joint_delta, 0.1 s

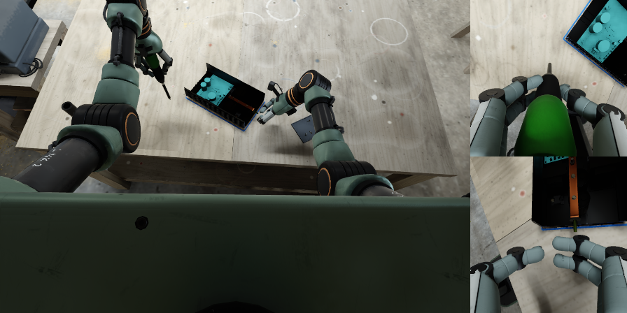R joints 24 -2 58 33 -79 29, 555 -91 95, 6 56 -83, 84 -48 -26, 9, tips 0 -14 129, 12 12 131, -12 13 131. L joints 44 2 59 0 -102 89, 636 260 238, 1 2 -100, 0 -100 -2, 20, tips 0 20 145, 12 -15 146, -12 -17 146. Torso joints 855. Base. Camera 111 1 830, 36 0 -93, 1 -100 0

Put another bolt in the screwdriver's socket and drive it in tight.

R500501501501500500499t500500500i500500500m500500500 L499499503499498500485t500468483i500524489m500529485 B500498500
